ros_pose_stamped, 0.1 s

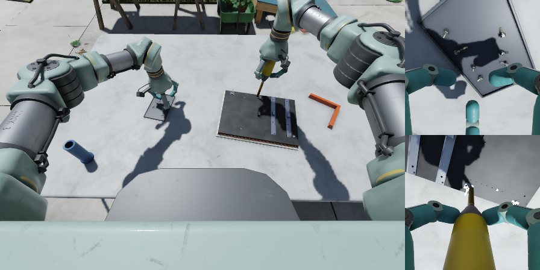R 658 -246 900, -2 1 -100, 35 94 0, 28, tips 0 -25 132, 18 10 132, -18 10 132. L 628 155 793, 7 -8 -99, 28 96 -6, 43, tips 0 30 133, 26 -15 133, -26 -15 133. Base. Head 0 59. Camera 97 0 1376, 52 0 -86, 0 -100 0
right_pose: {position: {x: 0.6583, y: -0.2456, z: 0.9003}, orientation: {x: -0.180, y: -0.984, z: -0.002, w: 0.011}}
right_gripper: {position: 0.0278}
right_thumb: {thumb_x: 0.0000, thumb_y: -0.0248, thumb_z: 0.1319}
right_index: {index_x: 0.0177, index_y: 0.0102, index_z: 0.1318}
right_middle: {middle_x: -0.0176, middle_y: 0.0103, middle_z: 0.1323}
left_pose: {position: {x: 0.6281, y: 0.1551, z: 0.7929}, orientation: {x: 0.142, y: 0.989, z: -0.033, w: 0.038}}
left_gripper: {position: 0.0434}
left_thumb: {thumb_x: 0.0000, thumb_y: 0.0300, thumb_z: 0.1327}
left_index: {index_x: 0.0257, index_y: -0.0148, index_z: 0.1327}
left_middle: {middle_x: -0.0256, middle_y: -0.0147, middle_z: 0.1329}
base: {forward: 0.0000, left: 0.0000, turn_left: 0.000}
head: {pan: 0.000, tilt: 1.021}

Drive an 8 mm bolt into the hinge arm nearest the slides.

right_pose: {position: {x: 0.6588, y: -0.2450, z: 0.8973}, orientation: {x: -0.180, y: -0.984, z: -0.002, w: 0.011}}
right_gripper: {position: 0.0130}
right_thumb: {thumb_x: 0.0010, thumb_y: -0.0038, thumb_z: 0.1169}
right_index: {index_x: -0.0092, index_y: -0.0068, index_z: 0.1058}
right_middle: {middle_x: 0.0033, middle_y: -0.0043, middle_z: 0.1137}
left_gripper: {position: 0.0437}
left_thumb: {thumb_x: 0.0000, thumb_y: 0.0302, thumb_z: 0.1327}
left_index: {index_x: 0.0258, index_y: -0.0147, index_z: 0.1326}
left_middle: {middle_x: -0.0257, middle_y: -0.0147, middle_z: 0.1328}
base: {forward: 0.0000, left: -0.0001, turn_left: 0.000}
